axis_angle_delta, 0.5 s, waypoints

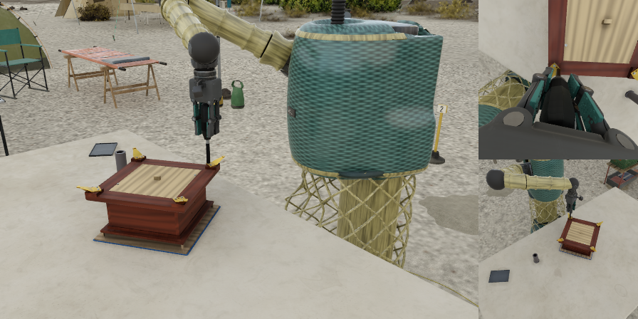R 516 108 264, 0 1 -100, 68 -73 0, 29. Base. Camera 788 1321 661, -27 -89 -37, -96 30 -1

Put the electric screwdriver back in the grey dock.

position: 0.0 0.0 0.7; rotation: 0.38 0.88 -0.28 0.1; gripper: 0.0
base: 0.0 0.0 0.0
